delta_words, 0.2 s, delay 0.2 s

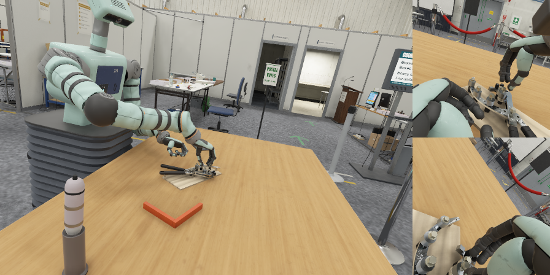R 48 383 869, 10 99 1, 97 -10 22, 13, tips 12 26 104, 19 52 105, 5 52 105. L -62 395 923, 27 50 -82, -95 0 -31, 4, tips 15 -27 90, 15 -52 91, 5 -36 62. Base. Camera 449, 4 30 95, 99 -14 0

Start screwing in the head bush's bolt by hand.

R right 2 up 1 near 2 tipnear 4 ccw 40 tipright 1 close 1t500500500i500500500m500500500 L right 0 close 1t500500500i500500500m500500499 B500500500
